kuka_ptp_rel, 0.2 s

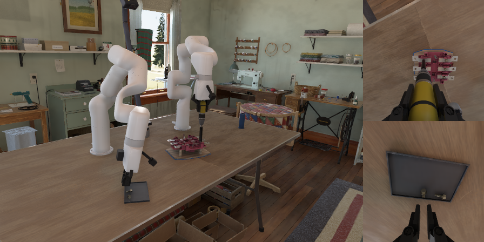R joints 41 32 -57 123 21 44 -93, 515 -481 826, -10 -18 -98, 90 -44 0, 12. L joints 24 3 11 106 0 73 13, 455 54 1031, -3 2 -100, -38 -93 -1, 36. Camera 1310 -1024 1345, -66 70 -28, 72 69 3

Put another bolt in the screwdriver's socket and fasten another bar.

L: PTP_REL {A1 0.05, A2 0.29, A3 0.04, A4 -0.05, A5 -0.06, A6 -0.24, A7 0.11}
L: GRIP(20.2)
